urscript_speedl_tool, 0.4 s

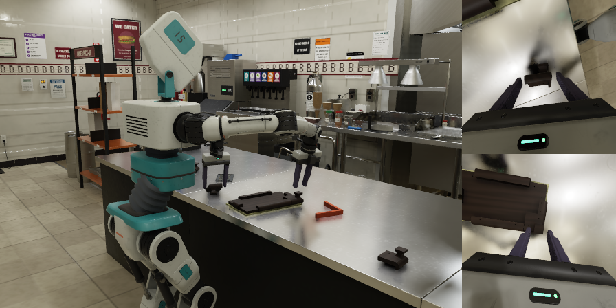R 312 489 1701, -13 97 22, 87 0 50, 44. L -80 543 1868, -6 99 16, -93 0 -35, 92. Base. Camera 588, 0 20 98, 100 0 0

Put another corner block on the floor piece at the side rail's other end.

speedl(in_tool([0.000, 0.000, 0.000, 0.00, 0.00, 0.00]), a=5) # right
rq_move(168) # right
speedl(in_tool([0.000, 0.000, 0.017, 0.00, 0.00, 0.00]), a=5) # left
rq_move(151) # left
set_base([0.000, 0.000, 0.000])
